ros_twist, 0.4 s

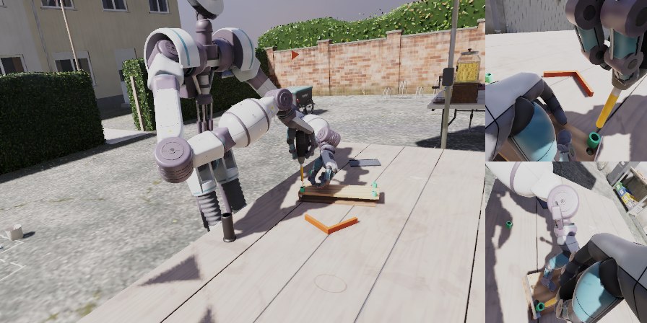R 442 25 960, -5 -10 -99, 49 86 -11, 25, tips 22 36 153, 33 79 153, 8 83 153. L 484 55 814, -32 -56 -77, -87 50 0, 2, tips 24 -42 132, 27 -74 134, 9 -54 82. Base. Camera 1056 -1065 1352, -61 73 -31, 78 61 -11

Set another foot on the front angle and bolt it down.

right_twist: {linear: {x: 0.001, y: 0.002, z: -0.018}, angular: {x: 0.00, y: 0.00, z: 0.00}}
right_gripper: {position: 0.009}
right_thumb: {thumb_x: 0.000, thumb_y: 0.000, thumb_z: 0.000}
right_index: {index_x: 0.000, index_y: 0.000, index_z: 0.000}
right_middle: {middle_x: 0.000, middle_y: 0.000, middle_z: 0.000}
left_twist: {linear: {x: -0.002, y: -0.003, z: -0.018}, angular: {x: -0.01, y: 0.01, z: 0.00}}
left_gripper: {position: 0.000}
left_thumb: {thumb_x: 0.000, thumb_y: -0.007, thumb_z: -0.002}
left_index: {index_x: 0.001, index_y: 0.007, index_z: -0.003}
left_middle: {middle_x: 0.000, middle_y: -0.002, middle_z: -0.002}
cmd_vel: {linear: {x: 0.000, y: 0.000}, angular: {z: 0.000}}
